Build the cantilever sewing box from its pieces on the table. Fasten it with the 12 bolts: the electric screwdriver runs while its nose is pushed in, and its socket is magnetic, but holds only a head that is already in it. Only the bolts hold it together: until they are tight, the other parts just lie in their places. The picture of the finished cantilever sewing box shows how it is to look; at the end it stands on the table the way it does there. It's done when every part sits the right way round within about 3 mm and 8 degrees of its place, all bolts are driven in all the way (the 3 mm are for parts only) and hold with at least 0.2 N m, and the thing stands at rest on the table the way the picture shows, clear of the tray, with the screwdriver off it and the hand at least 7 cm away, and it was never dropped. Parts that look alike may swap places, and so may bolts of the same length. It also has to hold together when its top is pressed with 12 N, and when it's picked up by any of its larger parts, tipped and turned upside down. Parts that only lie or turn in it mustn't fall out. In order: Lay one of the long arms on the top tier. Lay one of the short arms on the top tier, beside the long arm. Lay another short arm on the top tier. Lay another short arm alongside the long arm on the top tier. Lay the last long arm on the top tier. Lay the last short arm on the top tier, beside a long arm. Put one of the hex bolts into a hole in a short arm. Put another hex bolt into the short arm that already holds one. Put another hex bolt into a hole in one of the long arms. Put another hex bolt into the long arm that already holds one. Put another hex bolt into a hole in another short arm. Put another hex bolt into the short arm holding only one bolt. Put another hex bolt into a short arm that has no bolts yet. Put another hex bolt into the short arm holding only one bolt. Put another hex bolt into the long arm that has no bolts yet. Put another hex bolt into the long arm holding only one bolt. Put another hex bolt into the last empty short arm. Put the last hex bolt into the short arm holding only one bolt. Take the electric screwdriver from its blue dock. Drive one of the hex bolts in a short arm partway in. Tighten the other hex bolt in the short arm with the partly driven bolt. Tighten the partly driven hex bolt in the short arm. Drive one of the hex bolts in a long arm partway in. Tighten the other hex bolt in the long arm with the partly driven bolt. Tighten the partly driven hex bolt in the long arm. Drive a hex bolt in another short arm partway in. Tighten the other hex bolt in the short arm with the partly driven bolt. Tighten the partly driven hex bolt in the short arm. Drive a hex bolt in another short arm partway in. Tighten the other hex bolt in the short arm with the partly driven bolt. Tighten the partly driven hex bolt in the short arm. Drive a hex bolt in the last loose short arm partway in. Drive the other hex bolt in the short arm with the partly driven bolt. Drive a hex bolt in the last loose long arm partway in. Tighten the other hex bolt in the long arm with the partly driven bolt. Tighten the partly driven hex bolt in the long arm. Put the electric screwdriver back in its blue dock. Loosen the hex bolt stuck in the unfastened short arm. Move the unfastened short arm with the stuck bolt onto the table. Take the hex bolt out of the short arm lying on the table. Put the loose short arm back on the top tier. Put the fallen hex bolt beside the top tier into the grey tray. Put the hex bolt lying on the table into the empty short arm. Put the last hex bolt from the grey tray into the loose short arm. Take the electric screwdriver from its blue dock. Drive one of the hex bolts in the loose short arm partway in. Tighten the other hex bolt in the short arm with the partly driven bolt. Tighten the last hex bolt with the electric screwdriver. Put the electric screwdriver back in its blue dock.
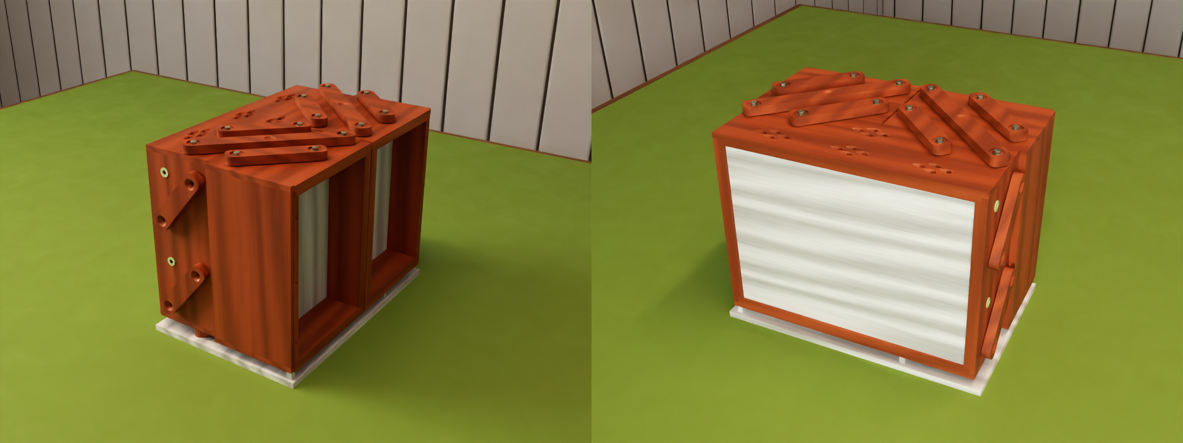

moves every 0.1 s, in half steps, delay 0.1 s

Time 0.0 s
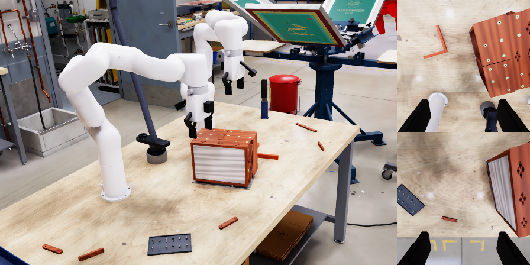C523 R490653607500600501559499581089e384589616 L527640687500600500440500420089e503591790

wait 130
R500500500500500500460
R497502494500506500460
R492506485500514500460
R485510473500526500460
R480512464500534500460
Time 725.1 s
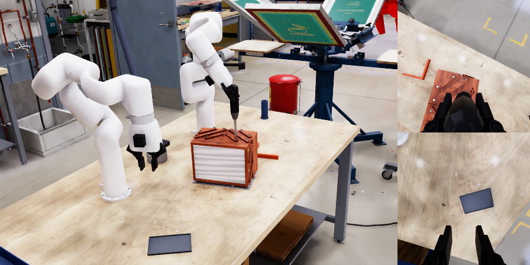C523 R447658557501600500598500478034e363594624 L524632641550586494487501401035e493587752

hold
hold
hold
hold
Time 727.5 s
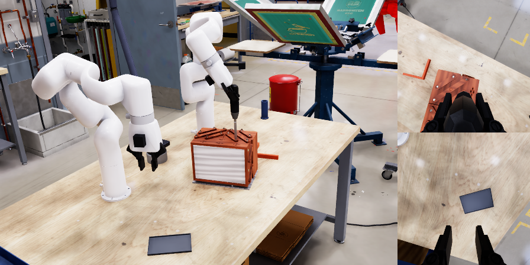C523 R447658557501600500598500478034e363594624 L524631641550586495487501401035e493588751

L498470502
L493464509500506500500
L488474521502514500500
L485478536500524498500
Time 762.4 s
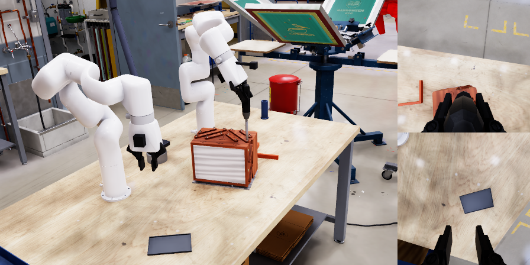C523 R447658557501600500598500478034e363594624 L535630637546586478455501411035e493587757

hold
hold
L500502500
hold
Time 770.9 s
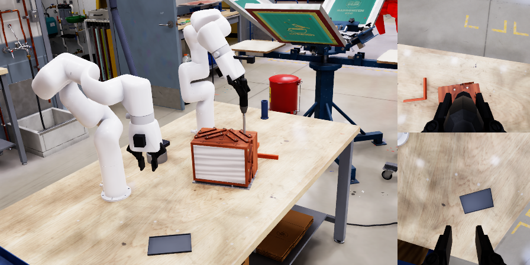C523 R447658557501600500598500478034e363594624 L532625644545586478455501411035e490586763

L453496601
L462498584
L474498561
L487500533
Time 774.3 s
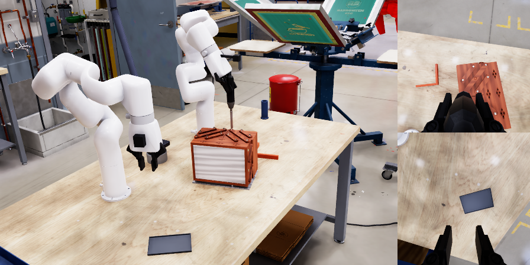C523 R447658557501600500598500478034e363594624 L522629668545586478455501411035e479591787

L500506500
hold
hold
L500506500
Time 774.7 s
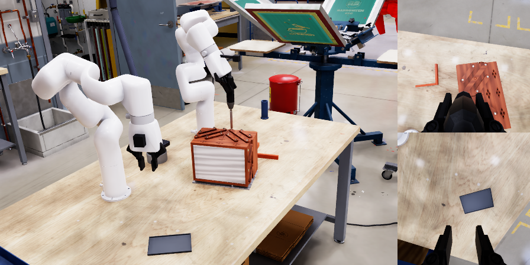C523 R447658557501600500598500478034e363594624 L522630668545586478455501411035e479591787

hold
L500504500
hold
hold
hold
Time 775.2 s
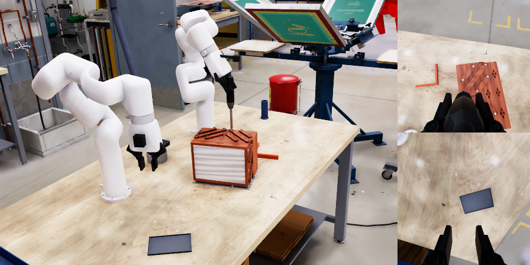C523 R447658557501600500598500478034e363594624 L522630668545586478455501411035e479591787

hold
hold
L500502500
hold
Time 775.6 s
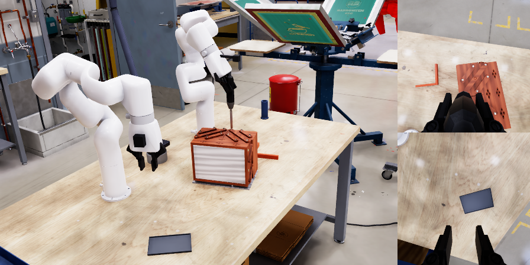C523 R447658557501600500598500478034e363594624 L522630668545586478455501411035e479591787

hold
hold
hold
hold
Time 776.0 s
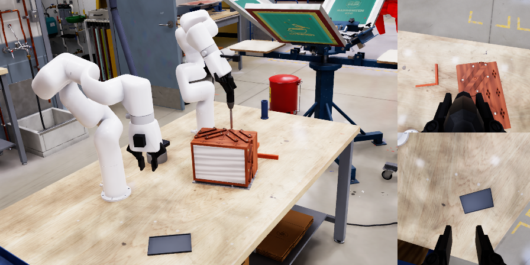C523 R447658557501600500598500478034e363594624 L522630668546586478455501411035e479591787

hold
Le526496503
hold
hold
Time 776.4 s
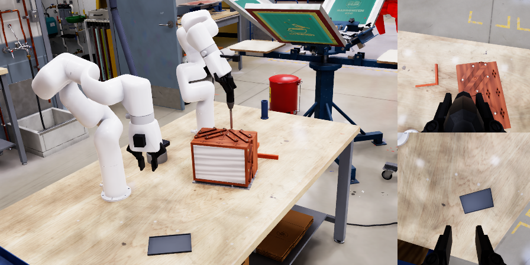C523 R447658557500600500598500478034e363594624 L522630668546586478455501411035e480591787

hold
hold
hold
hold
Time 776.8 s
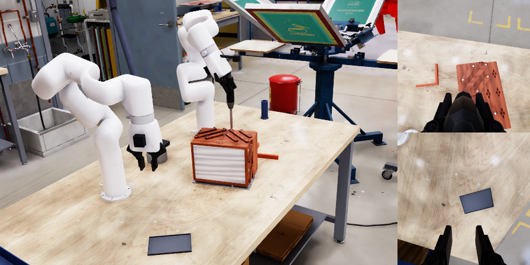C523 R447658557501600500598500478034e363594624 L522630668546586478455501411035e482591787

L502500500
hold
hold
hold
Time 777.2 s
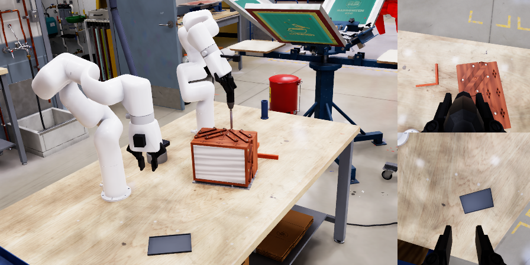C523 R447658557501600500598500478034e363594624 L522630668545586478455501411035e482591787

hold
hold
hold
hold
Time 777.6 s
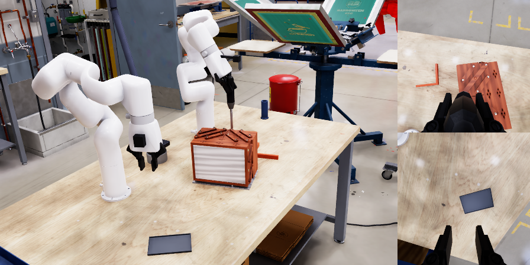C523 R447658557501600500598500478034e363594624 L522630668545586478455502411035e482591787

L498498498
L496500498
L494502499
L494504499
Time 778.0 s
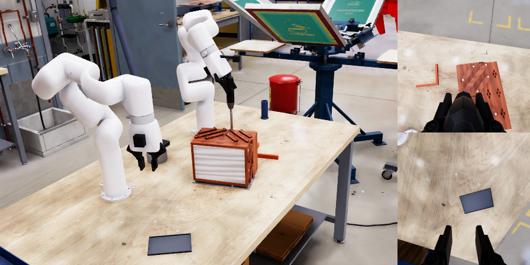C523 R447658557501600500598500478034e363594624 L522630668546586478455502411035e482591787

hold
L496504498
L496504498
hold
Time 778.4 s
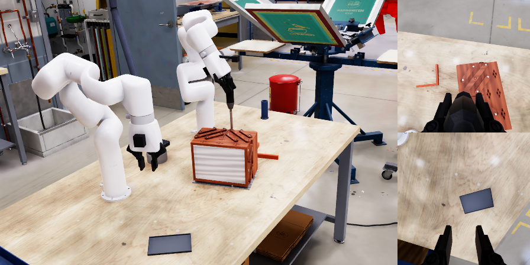C523 R447658557501600500598500478034e363594624 L521630668547586479455502411035e482591787

L498504500
hold
L500502502
L502502500
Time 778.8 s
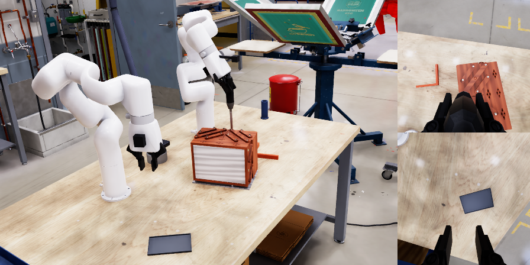C523 R447658557501600500598500478034e363594624 L521630668547586478455502411035e482591787

hold
hold
L496502498
hold
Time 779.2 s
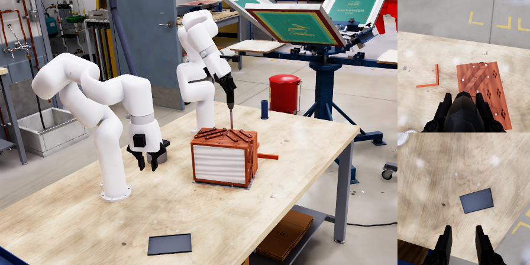C523 R447658557501600500598500478034e363594624 L522630668547586478455502411035e482591787

hold
hold
hold
hold
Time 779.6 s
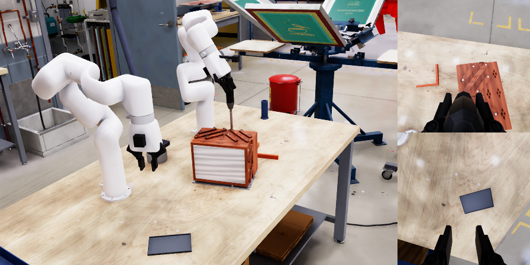C523 R447658557501600500598500478034e363594624 L521630668547586479455502411035e482591787

hold
hold
hold
Le516498502
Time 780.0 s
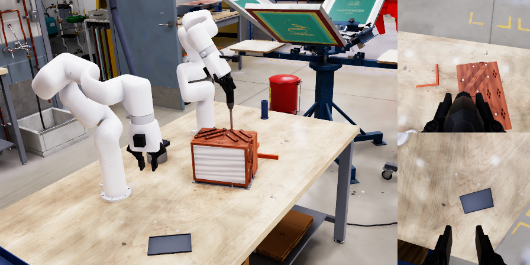C523 R447658557501600500598500478034e363594624 L521630668547586479455502411035e482591787

hold
hold
L498500498
hold
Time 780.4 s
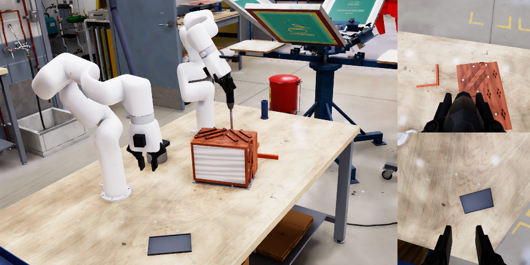C523 R447658557501600500598500478034e363594624 L521630668547586479455503411035e484590787

hold
hold
hold
L498500500
hold
